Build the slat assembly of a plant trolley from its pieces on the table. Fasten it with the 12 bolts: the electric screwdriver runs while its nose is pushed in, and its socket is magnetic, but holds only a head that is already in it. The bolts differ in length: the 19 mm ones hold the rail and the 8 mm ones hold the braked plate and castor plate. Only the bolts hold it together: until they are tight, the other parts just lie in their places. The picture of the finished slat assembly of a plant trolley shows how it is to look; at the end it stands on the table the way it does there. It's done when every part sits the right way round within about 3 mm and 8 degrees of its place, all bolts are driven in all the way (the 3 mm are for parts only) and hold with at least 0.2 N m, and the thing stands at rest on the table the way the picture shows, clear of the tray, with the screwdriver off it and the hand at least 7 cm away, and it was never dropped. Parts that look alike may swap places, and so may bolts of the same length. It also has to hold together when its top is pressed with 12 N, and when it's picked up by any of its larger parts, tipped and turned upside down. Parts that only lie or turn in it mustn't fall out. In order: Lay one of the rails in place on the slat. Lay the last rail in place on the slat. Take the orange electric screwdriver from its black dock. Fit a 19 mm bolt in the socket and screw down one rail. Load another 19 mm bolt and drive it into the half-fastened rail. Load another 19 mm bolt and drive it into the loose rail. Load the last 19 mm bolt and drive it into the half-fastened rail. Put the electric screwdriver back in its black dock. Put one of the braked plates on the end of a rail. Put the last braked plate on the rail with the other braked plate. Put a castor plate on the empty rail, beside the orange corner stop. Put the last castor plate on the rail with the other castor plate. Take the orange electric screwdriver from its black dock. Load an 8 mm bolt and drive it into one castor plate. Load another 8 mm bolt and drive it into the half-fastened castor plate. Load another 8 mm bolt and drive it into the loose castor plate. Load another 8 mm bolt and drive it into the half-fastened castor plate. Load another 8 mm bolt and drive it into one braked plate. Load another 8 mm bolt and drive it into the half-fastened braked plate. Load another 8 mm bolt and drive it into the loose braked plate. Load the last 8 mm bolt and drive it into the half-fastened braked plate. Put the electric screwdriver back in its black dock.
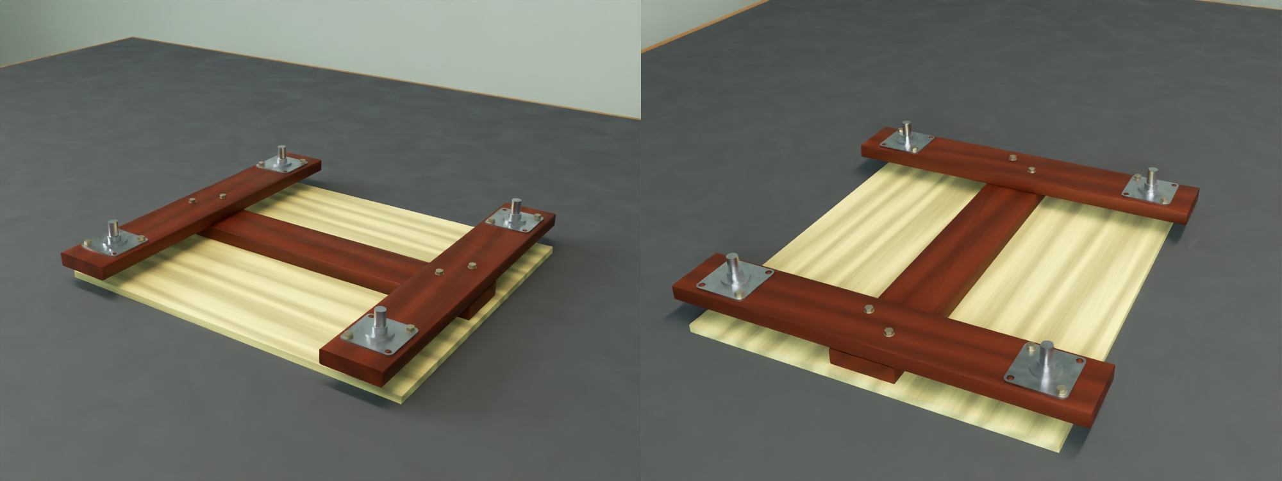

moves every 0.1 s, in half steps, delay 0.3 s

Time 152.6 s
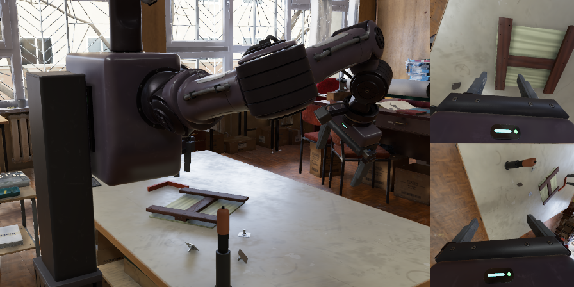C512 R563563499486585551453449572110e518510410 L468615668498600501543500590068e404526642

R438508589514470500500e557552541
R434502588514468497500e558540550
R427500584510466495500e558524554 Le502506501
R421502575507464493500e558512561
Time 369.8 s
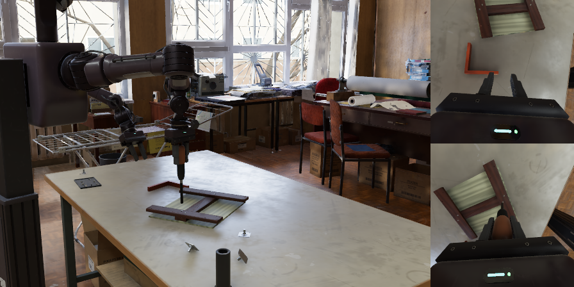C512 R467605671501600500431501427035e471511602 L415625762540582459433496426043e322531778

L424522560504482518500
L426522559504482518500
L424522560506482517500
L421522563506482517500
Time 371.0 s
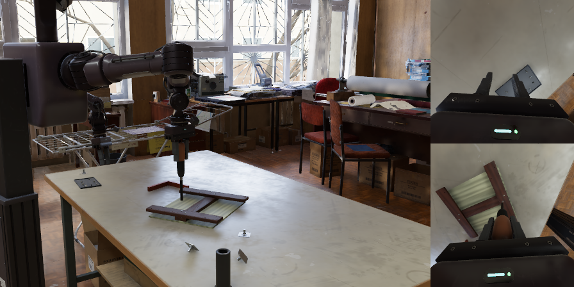C512 R467603671501600500431501427035e470510601 L365641804517597483475487404044e305529777

L424520560511480514500
L423520559510480513500
L430520554510482510500
L441516546509486508500
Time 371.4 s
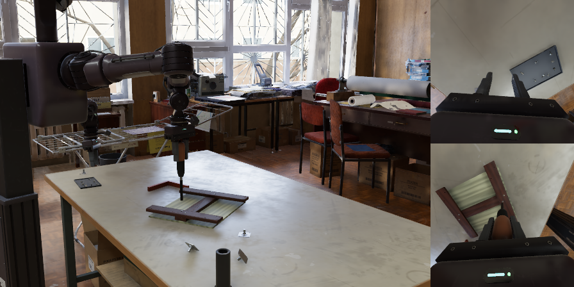C512 R467603671501600500431501427035e470510601 L350646816510599491489492401044e304531776

L459510533507490507500
L476504521506494506500
L486502509503496503500
hold
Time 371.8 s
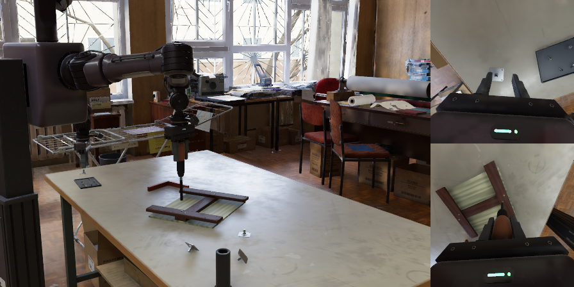C512 R467603671501600500431501427035e470510601 L334651829502600499504499400044e306534776

hold
hold
hold
hold
hold
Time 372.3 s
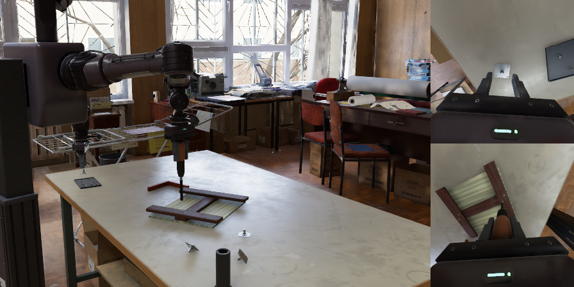C512 R467603671501600500431501427035e470510601 L331651831500600500507500400044e307535776

L500496497
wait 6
L500498497
hold
hold
hold
hold
L500500497
L501506499
L501512499
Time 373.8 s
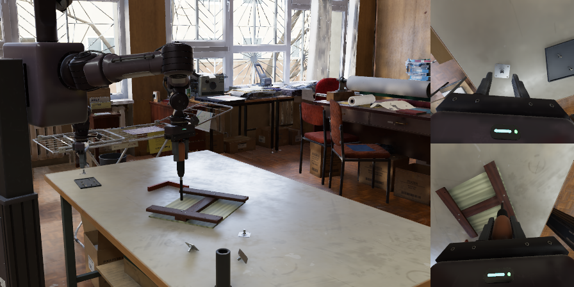C512 R467603671501600500431501427035e470510601 L332651831500600500507500400044e307535776

L499518499
L499520499
L500516497
L499508499
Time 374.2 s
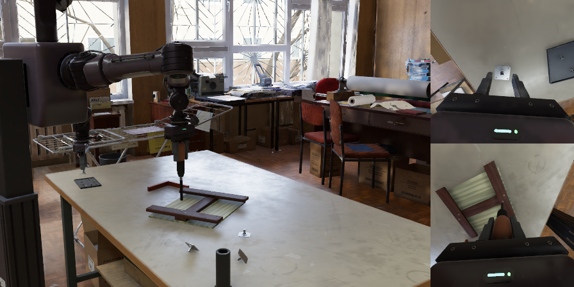C512 R467603671501600500431501427035e470510601 L332654832500600500507500400044e308537776

hold
hold
hold
hold
